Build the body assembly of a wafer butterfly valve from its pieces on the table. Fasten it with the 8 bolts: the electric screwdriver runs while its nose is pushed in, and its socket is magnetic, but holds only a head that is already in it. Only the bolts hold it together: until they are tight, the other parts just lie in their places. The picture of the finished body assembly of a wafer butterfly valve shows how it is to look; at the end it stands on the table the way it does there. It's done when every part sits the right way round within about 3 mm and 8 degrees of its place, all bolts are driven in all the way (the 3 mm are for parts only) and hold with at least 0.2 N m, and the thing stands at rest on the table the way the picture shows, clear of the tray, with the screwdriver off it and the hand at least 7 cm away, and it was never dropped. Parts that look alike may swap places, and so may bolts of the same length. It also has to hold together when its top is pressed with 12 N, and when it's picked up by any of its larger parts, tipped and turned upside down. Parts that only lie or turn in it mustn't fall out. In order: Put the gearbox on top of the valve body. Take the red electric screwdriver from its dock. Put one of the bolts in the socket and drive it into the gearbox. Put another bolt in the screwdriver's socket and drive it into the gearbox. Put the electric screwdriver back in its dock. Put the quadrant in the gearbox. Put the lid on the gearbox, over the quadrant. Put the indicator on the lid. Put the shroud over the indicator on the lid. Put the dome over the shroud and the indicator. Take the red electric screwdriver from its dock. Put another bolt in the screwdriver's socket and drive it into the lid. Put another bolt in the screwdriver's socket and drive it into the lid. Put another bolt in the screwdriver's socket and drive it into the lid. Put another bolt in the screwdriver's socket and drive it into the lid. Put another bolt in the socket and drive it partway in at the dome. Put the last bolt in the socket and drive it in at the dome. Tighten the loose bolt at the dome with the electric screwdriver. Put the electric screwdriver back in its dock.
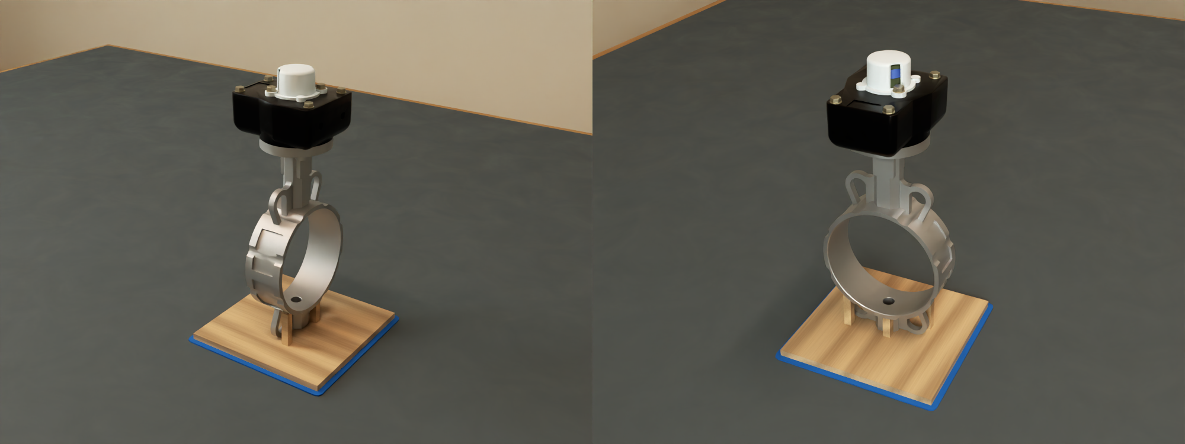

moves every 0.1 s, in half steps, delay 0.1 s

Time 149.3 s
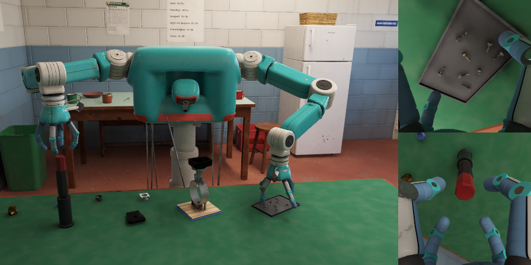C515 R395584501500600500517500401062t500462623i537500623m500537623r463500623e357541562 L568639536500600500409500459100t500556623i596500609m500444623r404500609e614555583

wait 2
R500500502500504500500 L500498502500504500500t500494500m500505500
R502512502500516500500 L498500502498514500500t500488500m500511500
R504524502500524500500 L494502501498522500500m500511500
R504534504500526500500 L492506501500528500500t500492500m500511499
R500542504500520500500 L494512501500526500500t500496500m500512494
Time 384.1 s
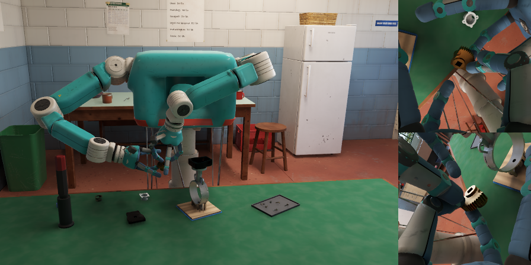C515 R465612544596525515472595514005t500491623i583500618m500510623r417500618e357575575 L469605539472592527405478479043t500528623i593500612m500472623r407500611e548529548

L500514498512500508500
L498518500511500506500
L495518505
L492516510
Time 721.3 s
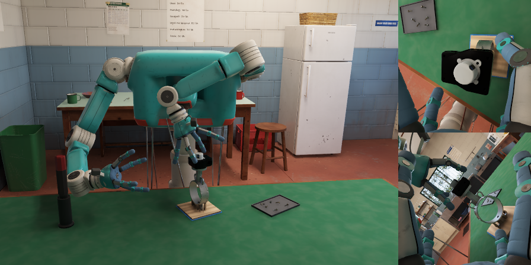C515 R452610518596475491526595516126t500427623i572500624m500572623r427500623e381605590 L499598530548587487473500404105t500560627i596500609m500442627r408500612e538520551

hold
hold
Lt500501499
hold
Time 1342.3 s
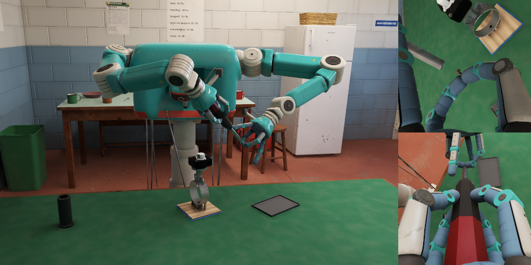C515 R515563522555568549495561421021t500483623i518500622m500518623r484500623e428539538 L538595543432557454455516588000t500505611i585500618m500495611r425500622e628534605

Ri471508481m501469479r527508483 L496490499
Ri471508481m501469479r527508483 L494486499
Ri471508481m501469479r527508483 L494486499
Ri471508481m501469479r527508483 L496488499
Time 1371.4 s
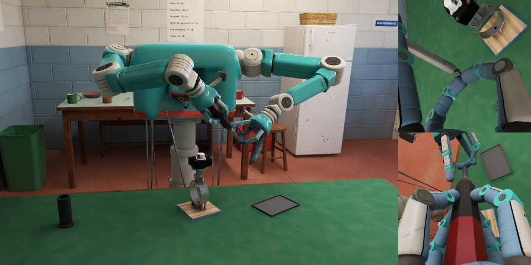C515 R515563522555568548468570437021t500483623i518500622m500518623r484500623e427538538 L537592541433557453454517587000t500505611i585500618m500495611r425500622e628535605

Ri471507481m501469479r529507481
Ri471507481m501469479r529507481 L498494500
Ri471507481m501469479r529507481 L498494500
Ri471507481m501469479r529507481 L500496502
Ri471507481m501469479r529507481
Ri471507481m501469479r529507481
Ri471507481m501469479r529507481
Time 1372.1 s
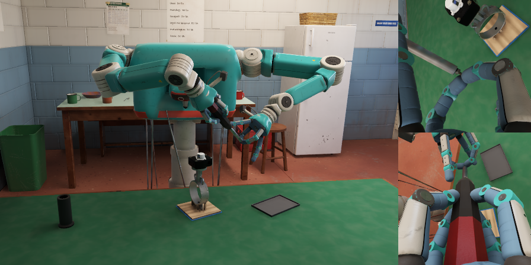C515 R515563522555568548468570437021t500483622i518500622m500518623r484500623e427538538 L537592541433557453454517587000t500505611i585500618m500495611r425500622e628535605

Ri471507481m501469479r529507481
Ri471507481m501469479r529507481
Ri471507481m501469479r529507481
Ri471507481m501469479r529507481
Ri471507481m501469479r529507481
Ri471507481m501469479r529507481
Ri471507481m501469479r529507481
Ri471507481m501469479r529507481
Ri471507481m501469479r529507481
Ri471507481m501469479r529507481
Ri471507481m501469479r529507481
Ri471507481m501469479r529507481
Ri471507481m501469479r529507481
Ri471507481m501469479r529507481
Ri471507481m501469479r529507481
Ri471507481m501469479r529507481
Ri471507481m501469479r529507481
Ri471507481m501469479r529507481
Ri471507481m501469479r529507481
Ri471507481m501469479r529507481
Ri471507481m501469479r529507481
Ri471507481m501469479r529507481
Ri471507481m501469479r529507481
Ri471507481m501469479r529507481
Ri471507481m501469479r529507481
Ri471507481m501469479r529507481
Ri471507481m501469479r529507481
Ri471507481m501469479r529507481
Ri471507481m501469479r529507481
Ri471507481m501469479r529507481
Ri471507481m501469479r529507481
Ri471507481m501469479r529507481
Ri471507481m501469479r529507481
Ri471507481m501469479r529507481
Ri471507481m501469479r529507481
Ri471507481m501469479r529507481
Ri470507481m501469479r529507481
Ri470507481m501469479r529507481
Ri471507481m501469479r529507481
Ri471507481m501469479r529507481
Ri471507481m501469479r529507481
Ri470507481m501469479r529507481
Ri470507481m501469479r529507481
Ri470507481m501469479r529507481
Ri471507481m501469479r529507481
Ri470507481m501469479r529507481
Ri470507481m501469479r529507481
Ri470507481m501469479r529507481
Ri470507481m501469479r529507481
Ri470507481m501469479r529507481
Ri470507481m501469479r529507481
Ri470507481m501469479r529507481
Ri470507481m501469479r529507481
Ri470507481m501469479r529507481
Ri470507481m501469479r529507481
Ri470507481m501469479r529507481 L498496502
Ri470507481m501469479r529507481
Ri470507481m501469479r529507481 L498494502
Ri470507481m501469479r529507481 L498494500
Ri470507481m501469479r529507481
Ri470507481m501469479r529507481 L500496502
Ri470507480m501468478r529507480
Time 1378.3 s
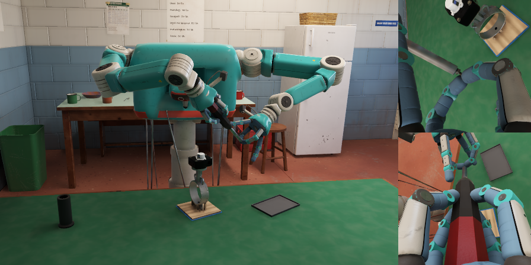C515 R515563522555568548468570437021t500483622i518500622m500518623r484500623e427538538 L536592541433557453454517587000t500505611i585500618m500495611r425500622e628535604

Ri470507480m501468478r529507480
Ri470507481m501469479r529507481
Ri470507481m501469479r529507481
Ri470507481m501469479r529507481
Ri470507480m501468478r529507480
Ri470507480m501468478r529507480
Ri470507481m501469479r529507481
Ri470507481m501469479r529507481
Ri470507481m501469479r529507481
Ri470507480m501468478r529507480
Ri470507480m501468478r529507480
Ri470507481m501469479r529507481
Ri470507481m501469479r529507481
Ri470507481m501469479r529507481
Ri470507480m501468478r529507480
Ri470507480m501468478r529507480
Ri470507480m501469478r529507480
Ri470507481m501469479r529507481
Ri470507481m501469479r529507481
Ri470507480m501469478r529507480
Ri470507480m501468478r529507480
Ri470507480m501469478r529507480
Ri470507481m501469479r529507481
Ri470507481m501469479r529507481
Ri470507480m501469478r529507480
Ri470507480m501468478r529507480
Ri470507480m501469478r529507480
Ri470507481m501469479r529507481
Ri470507481m501469479r529507481
Ri470507480m501469478r529507480
Ri470507480m501468478r529507480
Ri470507480m501469478r529507480
Ri470507481m501469479r529507481
Ri470507481m501469479r529507481
Ri470507480m501469478r529507480
Ri470507480m501468478r529507480
Ri470507480m501469478r529507480
Ri470507481m501469479r529507481
Ri470507481m501469479r529507481
Ri470507480m501469478r529507480
Ri470507480m501468478r529507480
Ri470507480m501469478r529507480
Ri470507481m501469479r529507481
Ri470507481m501469479r529507481
Ri470507480m501469478r529507480
Ri470507480m501468478r529507480
Ri470507480m501469478r529507480
Ri470507481m501469479r529507481
Ri470507481m501469479r529507481
Ri470507480m501469478r529507480
Ri470507480m501468478r529507480
Ri470507480m501469478r529507480
Ri470507481m501469479r529507481
Ri470507481m501469479r529507481
Ri470507480m501469478r529507480
Ri470507480m501468478r529507480
Ri470507480m501469478r529507480
Ri470507480m501469478r529507480 L500496502506500497500
Ri470507481m501469479r529507481 L500494502513496492500
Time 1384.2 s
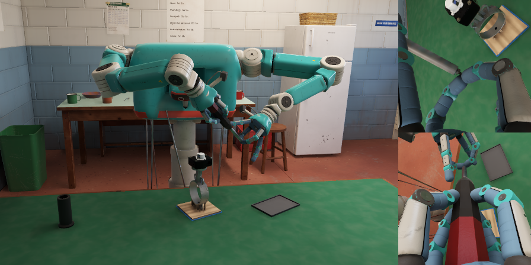C515 R515563522555568548468570437021t500483622i518500622m500518623r484500623e427538538 L537592541433557453454517587000t500505611i585500618m500495611r425500622e628535605

Ri470507481m501469479r529507481 L500494500516494489500
Ri470507480m501469478r529507480 L498494502516496489500
Ri470507480m501469478r529507480 L499492504516496489500
Ri470507480m501469478r529507480 L499492504516494489500
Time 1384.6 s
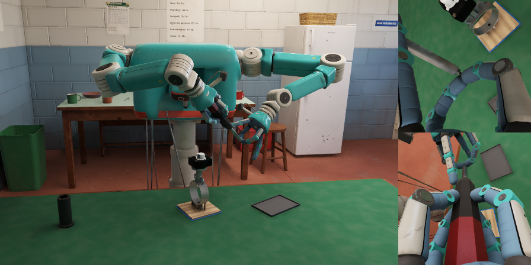C515 R515563522555568548468570437021t500483622i518500622m500518623r484500623e427538538 L537592541438566458452511587000t500505611i585500618m500495611r425500622e627532601

Ri470507480m501469478r529507480 L498494502511496492500
Ri470507480m501469478r529507480
Ri470507481m501469479r529507481 L500496502
Ri470507480m501469478r529507480
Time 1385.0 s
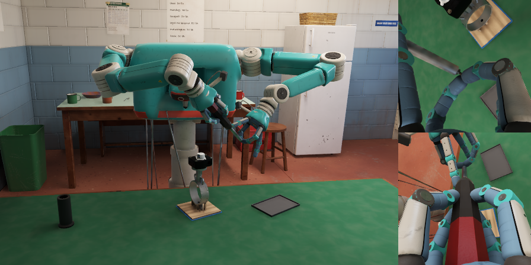C515 R515563522555568548468570437021t500483622i518500622m500518623r484500623e427538538 L537591541443573462451507587000t500505611i585500618m500495611r425500622e626530598

Ri470507480m501469478r529507480
Ri470507480m501469478r529507480
Ri470507480m501469478r529507480
Ri470507480m501469478r529507480
Ri470507480m501469478r529507480
Ri470507480m501469478r529507480
Ri470507480m501469478r529507480
Ri470507480m501469478r529507480
Ri470507480m501469478r529507480
Ri470507480m501469478r529507480
Ri470507480m501469478r529507480
Ri470507480m501469478r529507480
Ri470507480m501469478r529507480
Ri470507480m501469478r529507480
Ri470507480m501469478r529507480
Ri470507480m501469478r529507480
Ri470507480m501469478r529507480
Ri470507480m501469478r529507480
Ri470507480m501469478r529507480
Ri470507480m501469478r529507480
Ri470507480m501469478r529507480
Ri470507480m502469478r529507480
Ri470507480m502469478r529507480
Ri470507480m502469478r529507480
Ri470507480m502469478r529507480
Ri470507480m502469478r529507480
Ri470507480m502469478r529507480
Ri470507480m502469478r529507480
Ri470507480m502469478r529507480
Ri470507480m502469478r529507480
Ri470507480m502469478r529507480
Ri470507480m502469478r529507480
Ri470507480m502469478r529507480
Ri470506480m502469478r529507480
Ri470506480m502469478r529507480
Ri470506480m502469478r529507480
Ri470506480m502469478r529507480
Ri470506480m502469478r529507480
Ri470506480m502469478r529507480
Ri470506480m502469478r529507480
Ri470506480m502469478r529507480
Ri470506480m502469478r529507480
Ri470506480m502469478r529507480
Ri470506480m502469478r529507480
Ri470506480m502469478r529507480
Ri470506480m502469478r529507480
Ri470506480m502469478r529507480
Ri470506480m502469479r529507481 L498496502
R500496502502504502500i470506480m502469479r529507481
R500496502507510507500i470506480m502469478r529507480
R498496502510514510500i470506480m502469478r529507480
R498496502512516512500i470506480m502469479r529507481
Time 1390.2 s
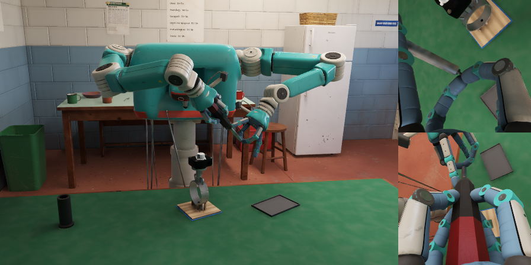C515 R515563522555568548464571440021t500483622i518500622m500518623r484500623e427538538 L537591542443573462451507587000t500505611i585500618m500495611r425500622e626531598

R500496502512516512500i470506480m502469479r529507481
R500496502512516510500i470506480m502469478r529507480
R501496504512516510500i470506480m502469478r529507480
R499496504512516512500i470506480m502469478r529507480
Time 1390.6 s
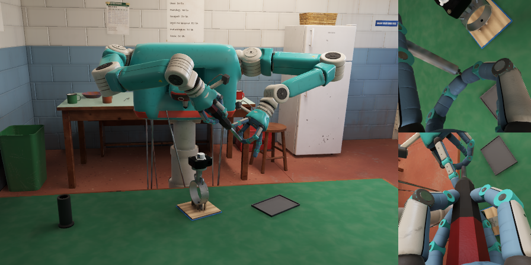C515 R515563522555569548452573451021t500483622i518500622m500518623r484500623e427538538 L537591542443573462451507587000t500505611i585500618m500495611r425500622e626531598

R501494504512516512500i470506480m502469479r529506481
R501496504512516512500i470506480m502469479r529506481
R500496502512516512500i470506480m502469479r529506481
R500494502512516510500i470506480m502469479r529506481
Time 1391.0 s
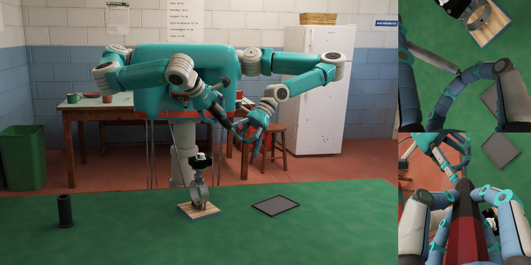C515 R515563522555569548440572465021t500483622i518500622m500518623r484500623e427537538 L537591542443573462451507587000t500505611i585500618m500495611r425500622e626531598

R500494502512516510500i470506480m502469478r529506480
R498494502512516512500i470506480m502469479r529506481
R498494502512516512500i470506480m502469479r529506481
R500496502512514510500i470506480m502469479r529506481
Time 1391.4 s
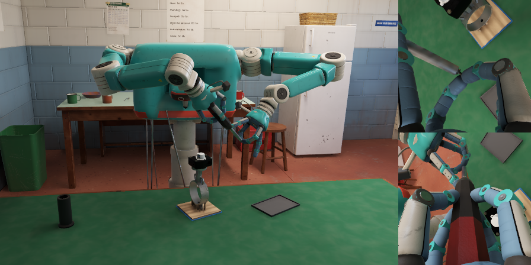C515 R515563522554569548431569479021t500483622i518500622m500518623r484500623e427537538 L537591542443573462451507587000t500505611i585500618m500495611r425500622e626531598

R500496502512516510500i470506480m502468478r529506480
R500496502512516512500i470506480m502468478r529506480
R500496502508510509500i470506480m502469479r529506481
R501494504500500500500i470506480m502469479r529506481
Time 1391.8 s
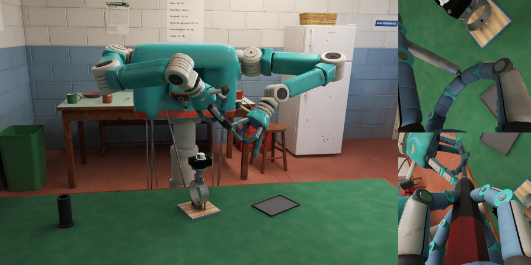C515 R515563522554569548424564494021t500483622i518500622m500518623r484500623e427536538 L537591541443573462451507587000t500505611i585500618m500495611r425500622e626531598

R498494502497496496500i470506480m502469479r529506481
R498496502i470506480m502468478r529506480
Ri470506480m502468478r529506480
Ri470506480m502469479r529506481
